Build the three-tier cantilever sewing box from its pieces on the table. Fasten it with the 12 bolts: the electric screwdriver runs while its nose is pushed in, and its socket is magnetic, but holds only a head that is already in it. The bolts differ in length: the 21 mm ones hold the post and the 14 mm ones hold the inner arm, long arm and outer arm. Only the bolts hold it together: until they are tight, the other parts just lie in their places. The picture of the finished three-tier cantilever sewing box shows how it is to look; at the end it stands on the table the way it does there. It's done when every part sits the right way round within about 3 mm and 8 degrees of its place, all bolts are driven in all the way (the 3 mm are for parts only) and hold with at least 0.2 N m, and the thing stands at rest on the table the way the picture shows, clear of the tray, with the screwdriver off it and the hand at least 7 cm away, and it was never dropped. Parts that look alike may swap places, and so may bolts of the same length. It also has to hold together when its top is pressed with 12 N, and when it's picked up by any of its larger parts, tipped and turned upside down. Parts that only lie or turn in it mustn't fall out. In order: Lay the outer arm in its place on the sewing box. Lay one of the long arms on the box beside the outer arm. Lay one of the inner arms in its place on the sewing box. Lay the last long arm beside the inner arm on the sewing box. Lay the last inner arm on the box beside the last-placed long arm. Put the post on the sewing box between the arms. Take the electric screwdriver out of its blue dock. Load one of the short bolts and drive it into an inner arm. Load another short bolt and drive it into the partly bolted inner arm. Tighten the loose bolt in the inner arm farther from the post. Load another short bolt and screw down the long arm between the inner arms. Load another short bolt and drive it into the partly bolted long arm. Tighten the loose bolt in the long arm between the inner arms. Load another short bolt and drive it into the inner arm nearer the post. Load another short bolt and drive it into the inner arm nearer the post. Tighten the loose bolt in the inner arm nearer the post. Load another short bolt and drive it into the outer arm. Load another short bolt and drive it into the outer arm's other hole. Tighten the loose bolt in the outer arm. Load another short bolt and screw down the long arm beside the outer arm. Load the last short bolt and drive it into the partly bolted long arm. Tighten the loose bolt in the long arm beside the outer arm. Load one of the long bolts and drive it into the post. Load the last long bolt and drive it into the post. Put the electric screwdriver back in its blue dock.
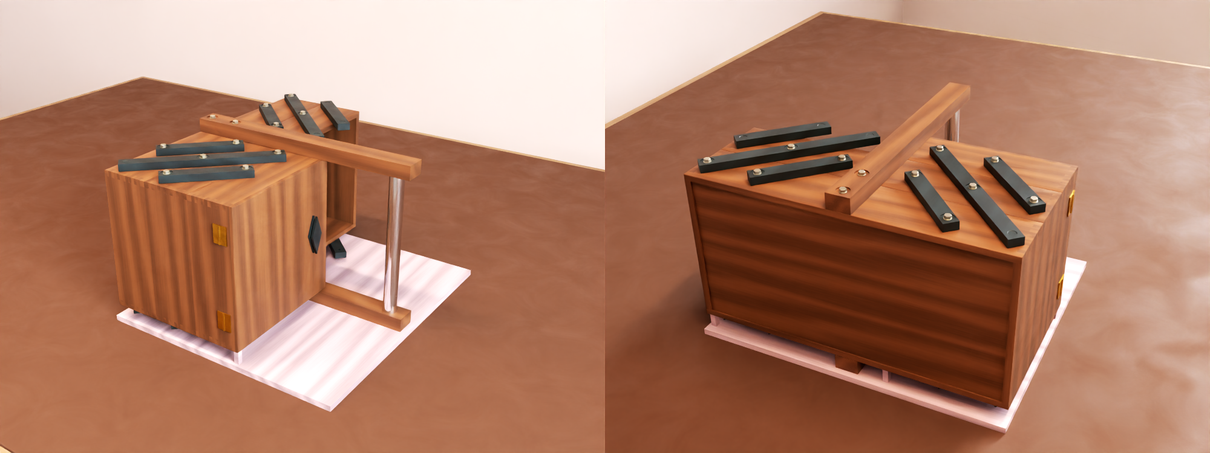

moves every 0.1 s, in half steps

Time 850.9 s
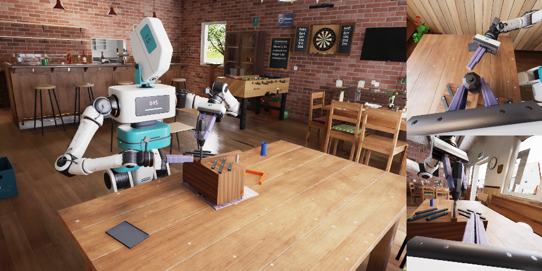C517 R491616534596511526527501404002e353628531 L493598555465582455419497558034e542581648

R530502507 L500490500
R536504509 L500476500
R540504511 L500458500
R538504511 L500444500e502456492
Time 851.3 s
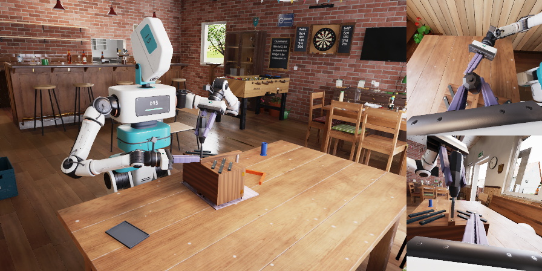C517 R499617536596511527527501404002e361629530 L493593555464582455419497558034e542578647

R530502509e528498499 L500440496e502442496
R522502507 L502442486
R514502506 L505450472
R508504502 L507466454500500498500
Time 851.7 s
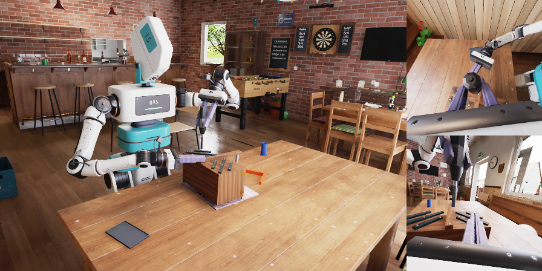C517 R504617538596511526527501404002e366629530 L493582552464582456419497558034e541568642

L512480436
L512494434
L511502444
L509506462
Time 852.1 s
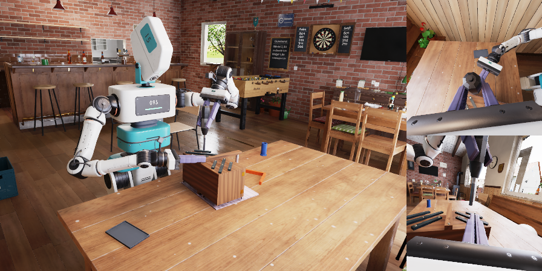C517 R505617538596511526526501404002e366629530 L496580538465583456419497559034e538565631

L505506480
L502504494
hold
hold
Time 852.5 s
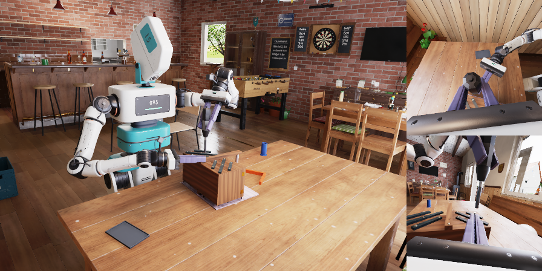C517 R505617538596511526526501404002e366629530 L497581536465582455419497558034e537566630

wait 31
L500500500
L498504502
L498510504
L500514504
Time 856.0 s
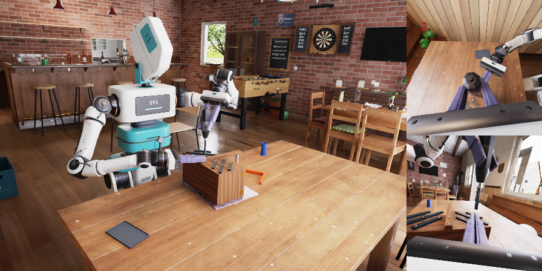C517 R505617538596511526526501404002e366629530 L496583536465583455419497558034e538567630

R500498500 L500514502
L500512500
L500510502
L500510502
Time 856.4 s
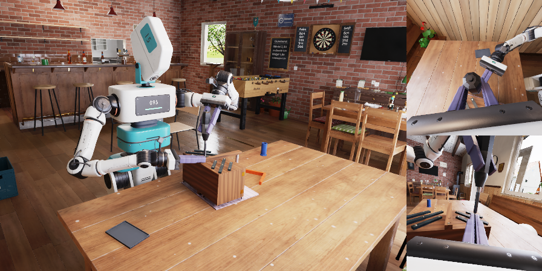C517 R505618538596511526526501404002e366629530 L496585536465582455419497558034e538568631

L500512502
L500512500
L498510500
hold
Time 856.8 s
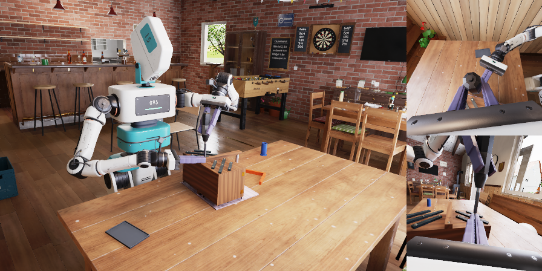C517 R505618538596512526526501404001e366629529 L496586536465582455419498558034e538569632

hold
L500506500
L500502500
L500498502
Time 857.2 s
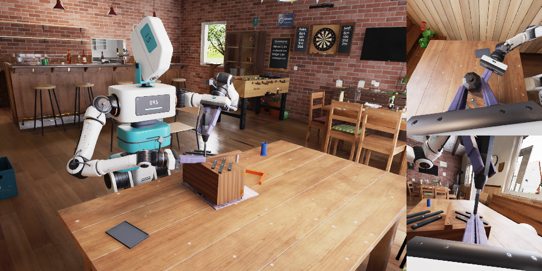C517 R505618538596512526526501404001e366629529 L496586536465582455419498558034e538569632

R500496500500500498500 L500498502
hold
hold
hold
hold
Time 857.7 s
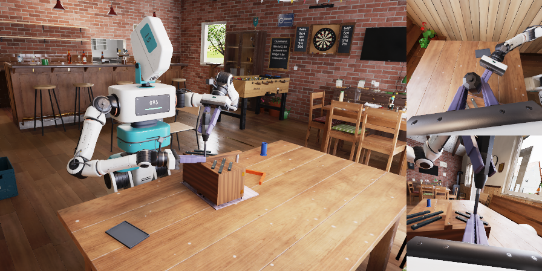C517 R505618538596511526526501404002e366629529 L496586536465582455419498558034e538569632

Le500492504
hold
hold
hold
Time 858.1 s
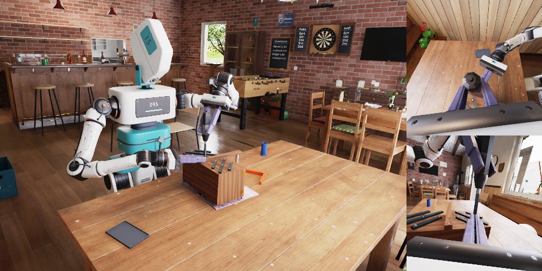C517 R505617538596511526527501404002e366631528 L496586536465582455419498558034e538568632

hold
hold
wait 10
R500498500500500498514
R500498500500500498510
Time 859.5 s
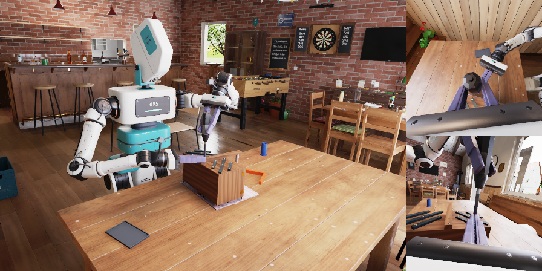C517 R505618538596511527527500404002e366631529 L496586536465582455419498558034e538568632

hold
hold
hold
L498496500
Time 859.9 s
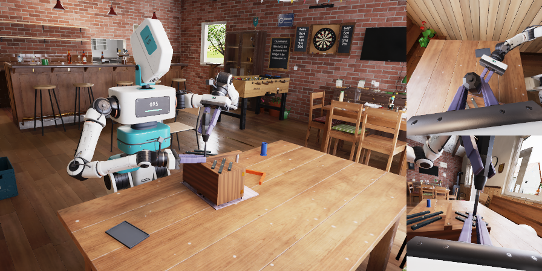C517 R505617538596511526527500404012e366631529 L497587536466583455419498558034e538568632

R498500500
R494500500
R486500498
R470500493 L500494500
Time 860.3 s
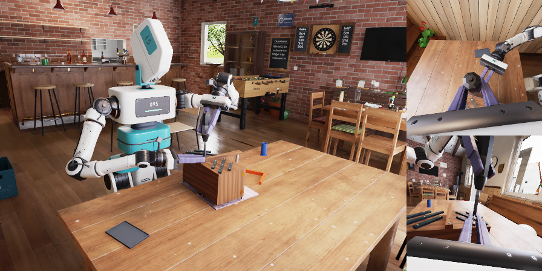C517 R503617537596511526526501404012e365631529 L496586536465582455419497558034e538568632

R456498487496500502504 L500492504
R445496479488502504500 L500488516
R443496470478502505508 L503488532
R449496465466502509500 L507492552
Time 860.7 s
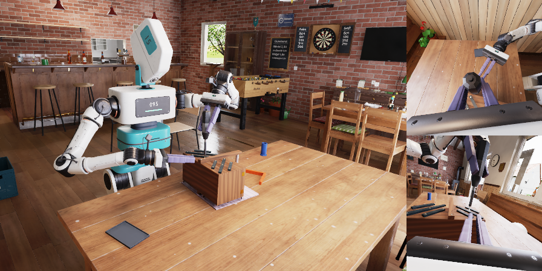C517 R491616532596517523525489404020e354626527 L497585541466582455419498558034e539567635

R457496459456502513500 L510500566
R461496457448502517500 L510508574
R463494455443500521503 L506514570
R465494455443498523500 L505520556502500502500
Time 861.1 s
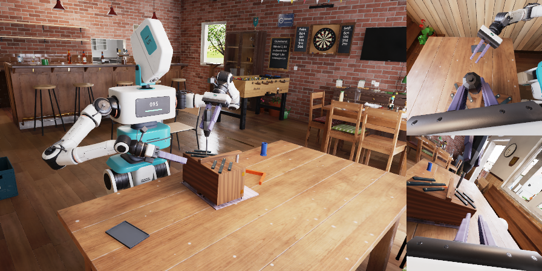C517 R483614522592537512528456415023e347614520 L498587556466582455419498558034e543570649

R463496453443494523504 L503520536
R461496453445490525500 L502516516
R461496453447490527500 L502512502
R461496455447488527500
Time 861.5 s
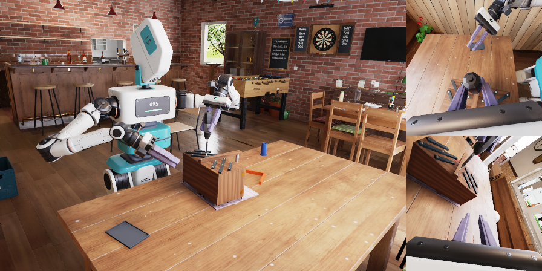C517 R475613513583555498544432441027e345603515 L499591559465582455419497558034e543573654

R461494455449484529503 L500500500
R459494455451482531500
R459494453453480533500
R457494453455478535500
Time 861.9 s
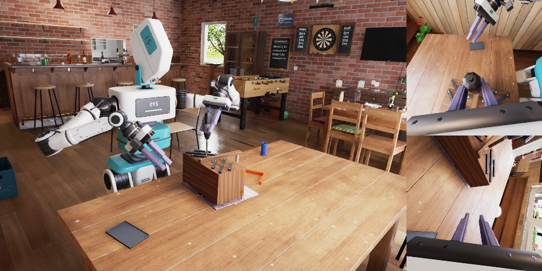C517 R466612503570570486566429476030e347595511 L499591559465582455419497558034e543573654

R457494453457476537500
R459494455459476537500
R461494455461474539500
R459494453463472541500
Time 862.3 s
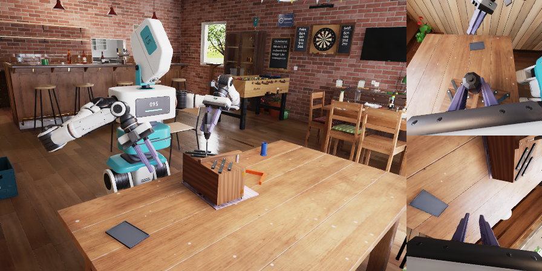C517 R458611494552582474585449511030e352590508 L499591559465582455419497558034e543573654

R457492453467470541500
R457492453469470543500
R461492457473470541500
R465492461477474537500
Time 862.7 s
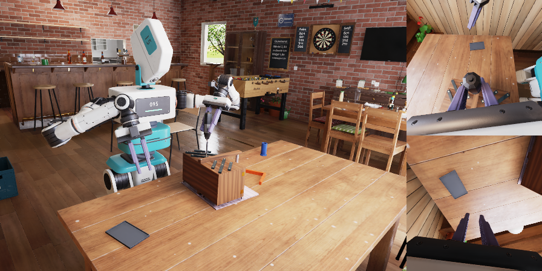C517 R449610484532588465590482539030e358584505 L499591559465582455419497558034e543573654

R471492469481480532500
R479492477487486522500
R488494488494492514500
R494498496498496506500
